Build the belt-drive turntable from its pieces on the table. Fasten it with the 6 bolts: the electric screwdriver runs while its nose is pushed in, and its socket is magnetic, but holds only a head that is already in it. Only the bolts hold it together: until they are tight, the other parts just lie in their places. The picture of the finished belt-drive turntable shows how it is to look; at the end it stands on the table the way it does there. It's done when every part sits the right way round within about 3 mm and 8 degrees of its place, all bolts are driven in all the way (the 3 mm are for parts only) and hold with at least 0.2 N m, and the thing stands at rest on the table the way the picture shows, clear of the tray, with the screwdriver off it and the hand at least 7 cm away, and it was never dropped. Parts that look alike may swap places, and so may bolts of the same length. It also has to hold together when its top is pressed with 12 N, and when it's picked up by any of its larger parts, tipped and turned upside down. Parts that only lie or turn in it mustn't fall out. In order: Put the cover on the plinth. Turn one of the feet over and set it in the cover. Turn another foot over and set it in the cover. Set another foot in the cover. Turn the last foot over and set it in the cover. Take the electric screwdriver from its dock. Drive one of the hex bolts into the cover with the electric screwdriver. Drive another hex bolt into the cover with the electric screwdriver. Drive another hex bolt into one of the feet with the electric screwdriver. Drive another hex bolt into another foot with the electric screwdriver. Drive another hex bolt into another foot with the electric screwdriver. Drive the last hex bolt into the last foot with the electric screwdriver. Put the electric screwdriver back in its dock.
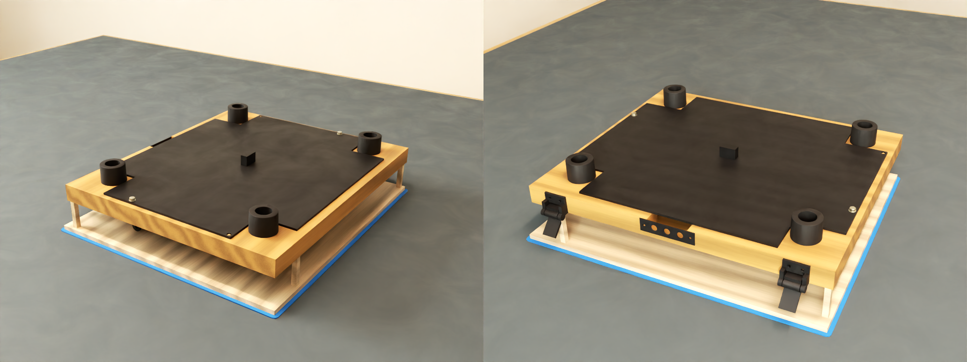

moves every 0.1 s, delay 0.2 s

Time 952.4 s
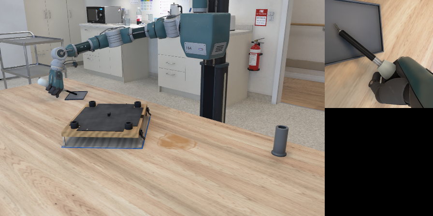C519 R360614639443581514548547426000t535564602i520538567m506537567r491533563l478532559e439545692

R511498508
R511498508m499508494
R510498508
R510498507l501508490
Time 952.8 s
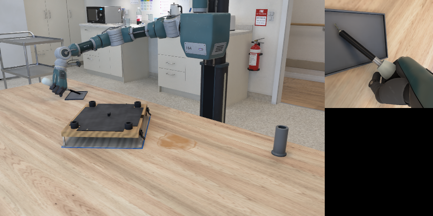C519 R364614642443581513548546426000t535564602i520538567m505537567r491533563l478532559e441544698

R510498505499499500500
R509499501499496500500r499509492
R509499496499492500500
R509499493500490500500l499510489
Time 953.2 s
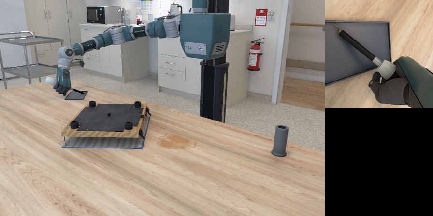C519 R367614644442581512550546427000t535564602i520538567m505537567r491533563l478532559e442543703

R509499492500490501500
R510499492499490501500
R511498493499490500500t500503497r498509493
R512498493499489500500t500505495
